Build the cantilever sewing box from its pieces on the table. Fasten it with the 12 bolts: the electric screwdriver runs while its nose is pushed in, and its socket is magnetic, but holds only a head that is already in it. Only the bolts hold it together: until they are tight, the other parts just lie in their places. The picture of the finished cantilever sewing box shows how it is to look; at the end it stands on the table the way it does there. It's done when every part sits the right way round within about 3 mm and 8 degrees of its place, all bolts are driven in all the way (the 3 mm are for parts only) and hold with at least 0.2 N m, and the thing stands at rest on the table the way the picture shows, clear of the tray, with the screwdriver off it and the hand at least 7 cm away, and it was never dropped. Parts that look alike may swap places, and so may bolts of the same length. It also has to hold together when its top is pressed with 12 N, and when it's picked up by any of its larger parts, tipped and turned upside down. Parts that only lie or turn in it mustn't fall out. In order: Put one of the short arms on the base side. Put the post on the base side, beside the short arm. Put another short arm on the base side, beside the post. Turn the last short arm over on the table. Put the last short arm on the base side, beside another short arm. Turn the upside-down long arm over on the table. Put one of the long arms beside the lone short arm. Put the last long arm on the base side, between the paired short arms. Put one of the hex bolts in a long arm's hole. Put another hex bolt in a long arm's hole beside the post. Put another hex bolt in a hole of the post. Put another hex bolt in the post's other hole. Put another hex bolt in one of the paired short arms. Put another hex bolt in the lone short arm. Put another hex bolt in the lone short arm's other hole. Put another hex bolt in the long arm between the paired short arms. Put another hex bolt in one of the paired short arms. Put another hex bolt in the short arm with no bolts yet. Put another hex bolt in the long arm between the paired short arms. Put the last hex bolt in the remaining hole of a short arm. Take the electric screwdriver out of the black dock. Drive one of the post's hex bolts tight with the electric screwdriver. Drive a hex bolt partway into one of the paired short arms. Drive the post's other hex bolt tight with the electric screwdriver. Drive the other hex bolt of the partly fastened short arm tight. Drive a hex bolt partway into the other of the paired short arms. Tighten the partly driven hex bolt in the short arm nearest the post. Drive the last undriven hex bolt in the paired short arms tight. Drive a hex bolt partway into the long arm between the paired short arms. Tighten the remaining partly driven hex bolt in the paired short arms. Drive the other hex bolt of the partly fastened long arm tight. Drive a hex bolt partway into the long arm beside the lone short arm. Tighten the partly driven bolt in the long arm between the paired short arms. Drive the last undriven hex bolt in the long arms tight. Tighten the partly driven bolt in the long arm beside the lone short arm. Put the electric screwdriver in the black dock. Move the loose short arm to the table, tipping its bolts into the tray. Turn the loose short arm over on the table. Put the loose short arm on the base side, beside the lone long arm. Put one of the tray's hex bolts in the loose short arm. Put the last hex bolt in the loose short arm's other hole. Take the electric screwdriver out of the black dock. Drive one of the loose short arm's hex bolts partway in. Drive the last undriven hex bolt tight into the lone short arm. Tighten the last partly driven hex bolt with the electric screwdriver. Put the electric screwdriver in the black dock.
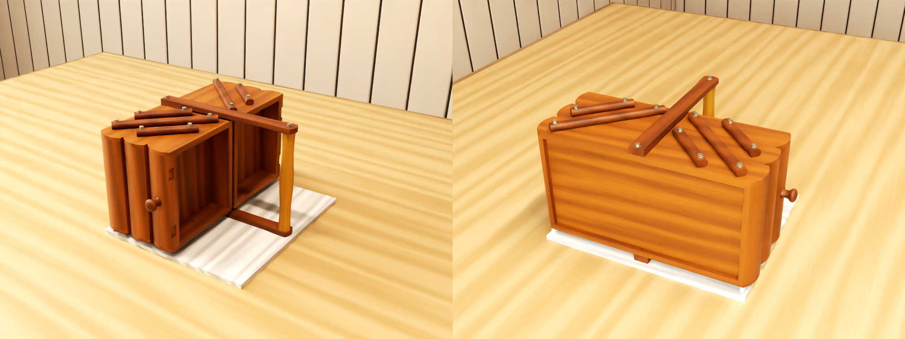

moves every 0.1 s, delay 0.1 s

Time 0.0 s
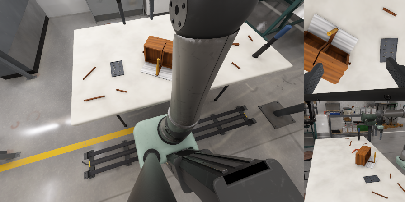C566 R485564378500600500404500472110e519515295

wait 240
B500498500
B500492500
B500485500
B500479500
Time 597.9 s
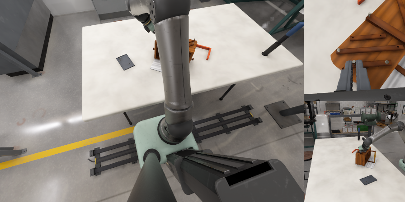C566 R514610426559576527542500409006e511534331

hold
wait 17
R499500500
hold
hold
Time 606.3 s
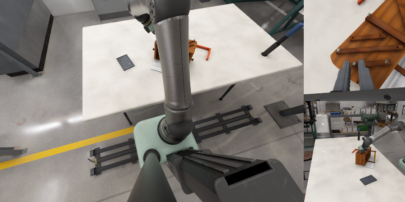C566 R514610426559576527542500409013e511534331

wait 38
R500496500
R500489500
R496486500499500502500
R489487498497499506500
R478493496495498511500
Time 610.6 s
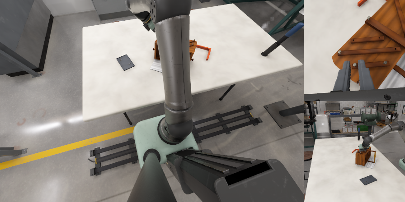C566 R512605425556579526542500409013e512533330

R465501493492498517500
R455509493490497521500
R451513492489497523500
R450516491488497523500
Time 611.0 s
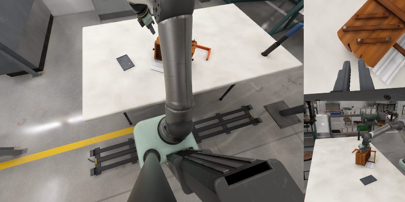C566 R497607423534592518546500411013e514534333

R450519491487497523500
R451520490487497523500
R451521490487497523500
R452522491488497523500
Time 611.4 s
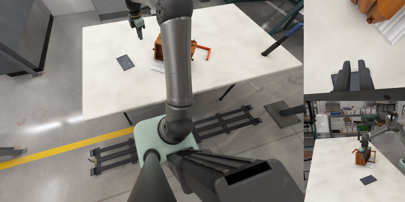C566 R475615418500600500550500413013e516541341

R454523491488497522500
R456524491487497521500
R458526492487497520500
R461527493488498519500
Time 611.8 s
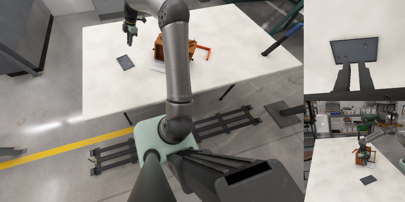C566 R453626414466592478554500416013e518553351

R465528494489498517500
R471529494491498514500
R476528494493499511500
R483525495495499508500
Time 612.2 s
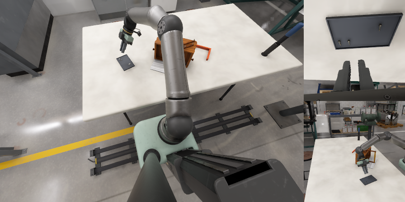C566 R441637412450580465557500418013e518567360

R489523497497500505500
R494519498498500503500
R498515499
R500510500
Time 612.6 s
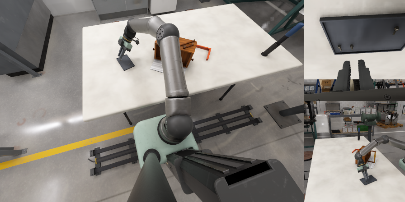C566 R437646411445574462557500418013e518574362

hold
hold
hold
hold
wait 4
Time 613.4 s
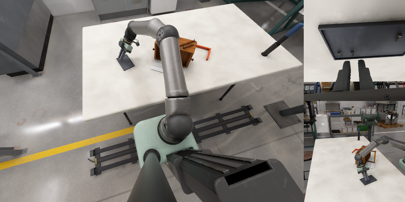C566 R437648410445574462557500418013e518574363

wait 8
R500501501
R500503501
R500505500500501500500
R500505500
R500505501
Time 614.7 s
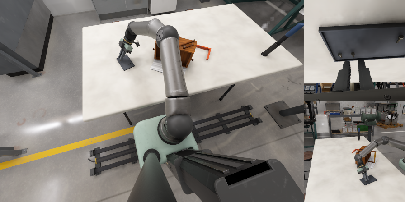C566 R437649411445574462556500417013e518575363

R500505501
R500504500
R500503500
R500503500
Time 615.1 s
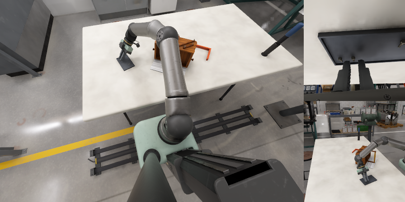C566 R437651411445574462556500417013e518576363

R499502500
R499502500
hold
R500501501
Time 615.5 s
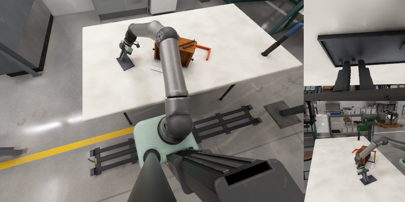C566 R437652411445574462556500417013e517577363

R500501501
hold
R501500500
R501501500
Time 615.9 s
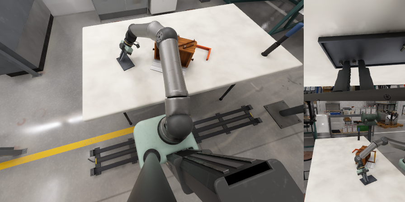C566 R437652411445574462556500417013e517577364

hold
R500501500
hold
R500502500
hold
R500503500500501500500
hold
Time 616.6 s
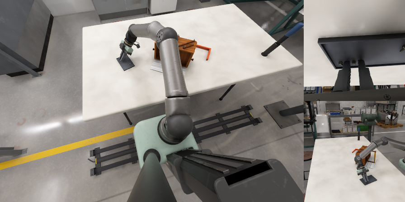C566 R437653411444574463556500417013e518577364

R500500500500500500500
hold
hold
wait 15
R500500500500500500487
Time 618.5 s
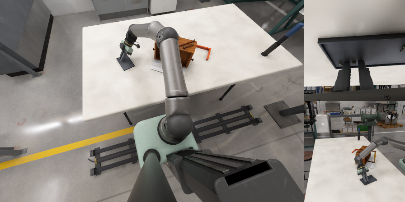C566 R437652411444574463556500417013e518577364

hold
hold
hold
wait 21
R500494500
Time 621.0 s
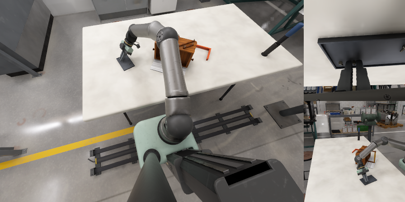C566 R437652411444574463556500417006e518577363

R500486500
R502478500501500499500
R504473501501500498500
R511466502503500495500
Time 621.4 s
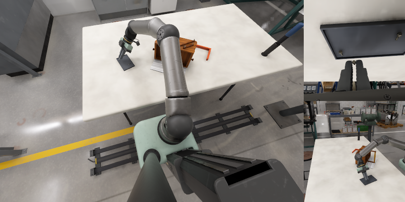C566 R438644411445575463556500417006e518572362

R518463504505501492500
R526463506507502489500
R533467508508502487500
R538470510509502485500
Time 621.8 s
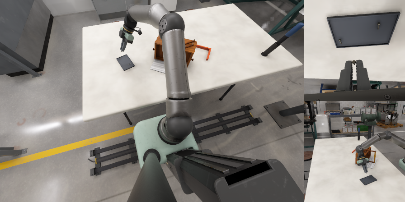C566 R451626414459588475553500415007e520557354

R541473511510502483500
R542476511511502482500
R544477511511502481500
R546478511511502481500
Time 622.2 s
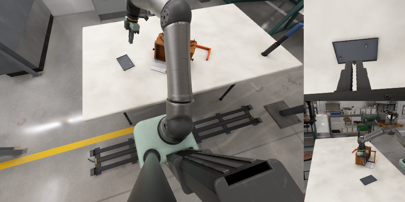C566 R468617419481598489551500414006e519546346

R548479510511502480500
R549481510511503479500
R549482511511503479500
R550484511511502479500
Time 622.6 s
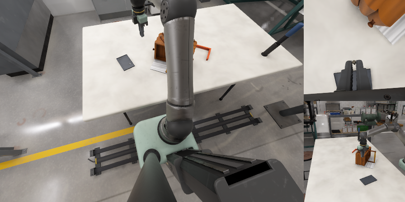C566 R489608423511599506547500412006e518538338

R551486511511502478500
R550489510511503478500
R548492509510503480500
R543496509509502482500
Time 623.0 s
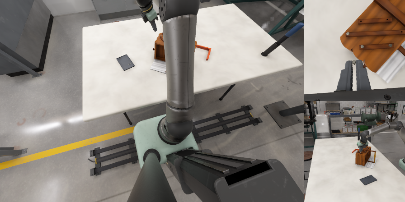C566 R513602428544587521543501410006e517533332

R537501508508502483500
R528507506506501487500
R520511505504501491500
R511514503502501495500
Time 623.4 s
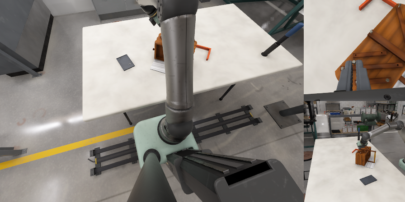C566 R524604431558577527542501409006e515534332

R504513501501500498500
R500508500
hold
hold
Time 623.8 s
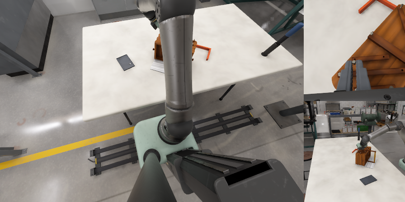C566 R525608431559576528542501409006e515534333

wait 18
R502501500
R504502501
R505502502
R505502502
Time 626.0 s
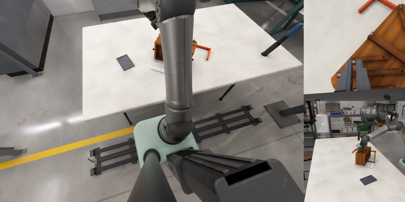C566 R526609431559576528542501409006e515534333

R505502502
R504502502
R503502502
R502502501
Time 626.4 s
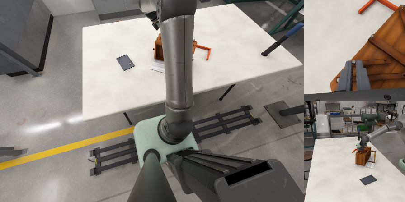C566 R528610432559576528542501409006e516535334

R502502501
R501502500
R501502500
hold
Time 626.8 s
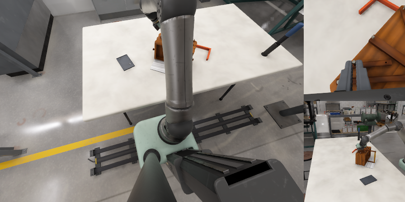C566 R528611432559576528542501409006e516535334

hold
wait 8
R500501500
hold
hold
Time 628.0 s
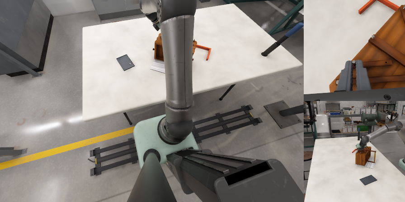C566 R528611432559576528542501409006e516535334

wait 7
R500502500
R500505500e500506501
R500508500
R500500500
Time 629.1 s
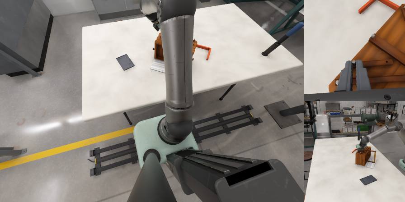C566 R528610432559575528542501409006e516535334

hold
hold
hold
hold
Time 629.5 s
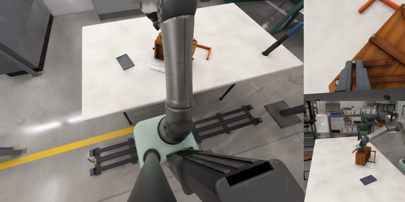C566 R528610432559576528542501409006e516535334

hold
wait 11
R500502500
R500504500
R500506500
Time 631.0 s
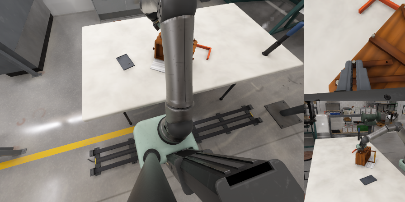C566 R528611432559576528542501409006e516535334

R500505500e500506500
R500503500
hold
hold
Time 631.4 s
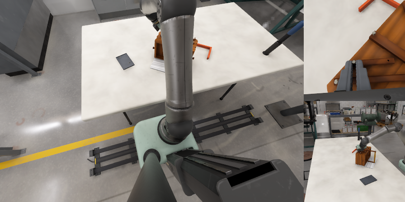C566 R528611432559576528542501409006e516535334

hold
hold
hold
hold
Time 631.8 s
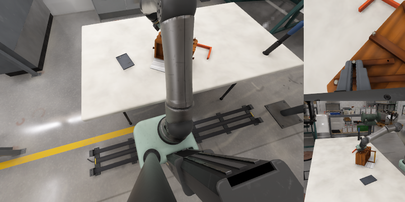C566 R528611432559576528542501409006e516535334

hold
hold
hold
hold
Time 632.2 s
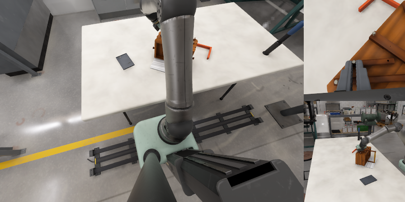C566 R528611432559576528542501409006e516535334

hold
hold
hold
hold
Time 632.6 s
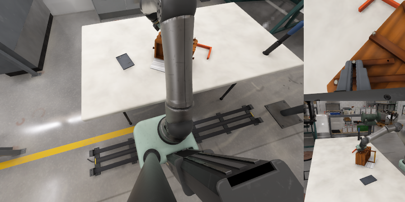C566 R528611432559576528542501409006e516535334

hold
R500500500500500500514
R500500500500500500507
hold
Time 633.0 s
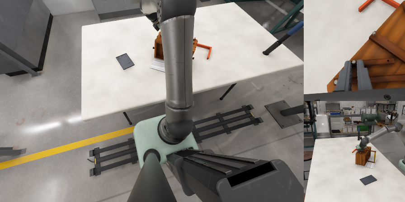C566 R528611432559576528542501409020e516535334

hold
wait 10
R500499500
R500495500e500495500
R500491500e500490500
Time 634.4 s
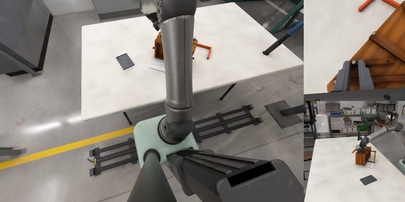C566 R528611432559576528542501409013e516536334

R500492500
hold
hold
hold
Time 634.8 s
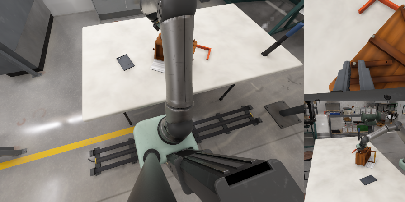C566 R528611432559576528542501409013e516535334

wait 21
R500497500
R500490501
R499483500
R497477499499500501500
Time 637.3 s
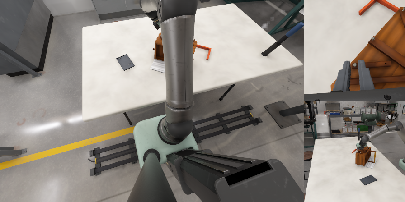C566 R528605432559576527542501409013e516534333

R491474497498499505500
R480475493495498511500
R467480487492497517500
R456490483489496522500
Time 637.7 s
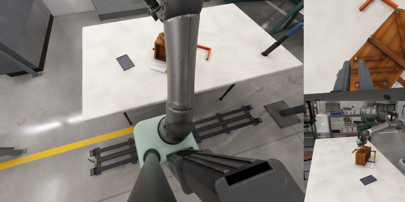C566 R520596429546586523544501410013e519532330

R451500481487496525500
R450508480486496525500
R451513479486495524500
R452517480486495524500
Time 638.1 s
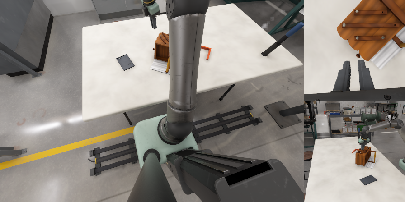C566 R496599419506600504551500414013e522532332

R454521480486496523500
R455525481486496522500
R456528482486496521500
R458531483487497520500
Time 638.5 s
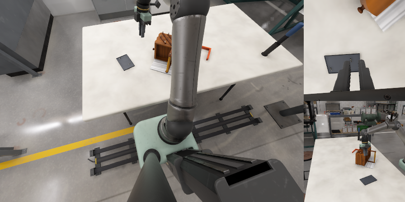C566 R479608412478597485556500417013e526537338

R461533484487497519500
R464535484488497517500
R468538486489497515500
R473539488491498512500
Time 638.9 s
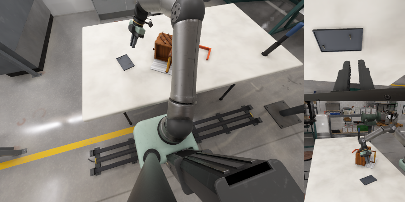C566 R463623405457584467560500420013e528547348

R480539491493499510500
R485537492495499507500
R490533495496499505500
R494528498
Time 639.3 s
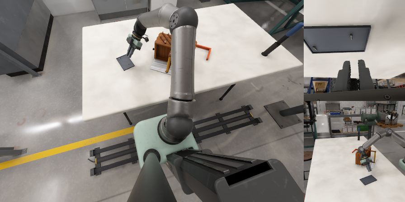C566 R456639402448575459561500421013e529558355

R498523500499500501500
R499518500
R500512500
R500505500
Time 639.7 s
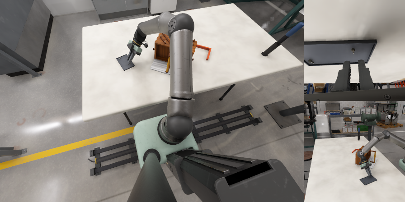C566 R455647402448574459561499421013e529562358

hold
hold
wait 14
R500501500
R500503500
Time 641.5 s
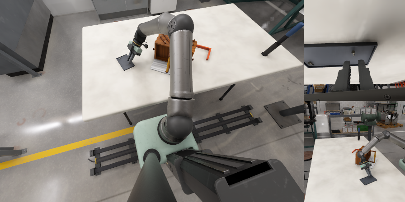C566 R455648402448574459561499421013e529563358

R500505500500501500500
R500505500
R501504500500501500500
R501504500
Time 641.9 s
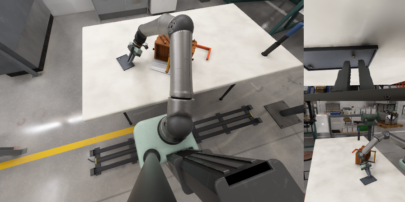C566 R455650402447574459560499420013e529563358

R500504500
R499504500
R500503500
R500502500
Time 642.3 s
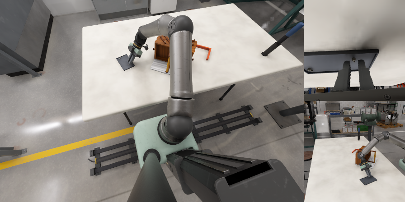C566 R455651402447574459560499420013e529564359

R500502500
hold
R500501500
hold
R500501500
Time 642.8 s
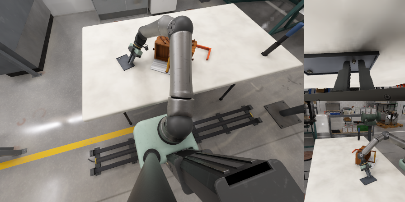C566 R455652402447574459560499420013e529564359

R500501500
R500501500
R500501500
R500501500
R500502500
hold
R500500500
